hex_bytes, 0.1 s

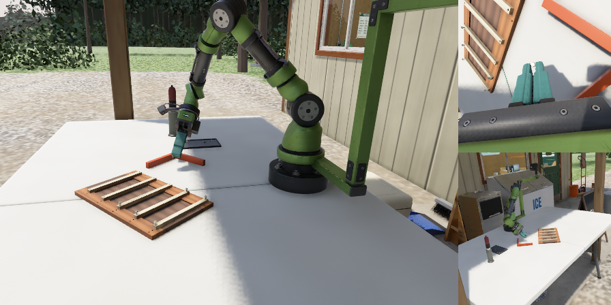R -155 328 935, -21 78 -58, -11 57 81, 6. Camera 382, 1 33 94, 100 -2 0

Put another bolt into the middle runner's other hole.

80F7468767DF7EA631FF6
